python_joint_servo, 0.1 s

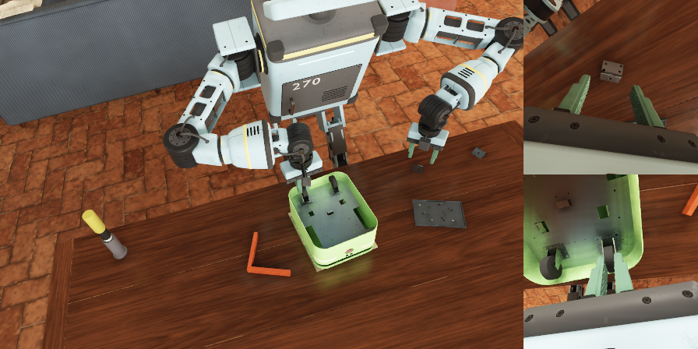R joints 103 43 -89 124 80 -89 -106, 391 -157 907, 0 0 -100, 12 -99 0, 12. L joints 100 64 -105 132 67 -75 30, 335 269 827, 0 0 -100, 67 74 0, 60. Torso joints 438. Base. Camera 1095 -323 1862, -64 5 -77, 23 97 -13
right.servo_j([1.793, 0.746, -1.555, 2.163, 1.399, -1.554, -1.843])
right.gripper.move(0.012)
left.servo_j([1.743, 1.124, -1.825, 2.310, 1.178, -1.306, 0.515])
left.gripper.move(0.060)
torso.move(0.438)
base.move(0.000, 0.000, 0.000)

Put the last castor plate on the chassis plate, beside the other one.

right.servo_j([1.791, 0.740, -1.560, 2.156, 1.398, -1.558, -1.843])
right.gripper.move(0.000)
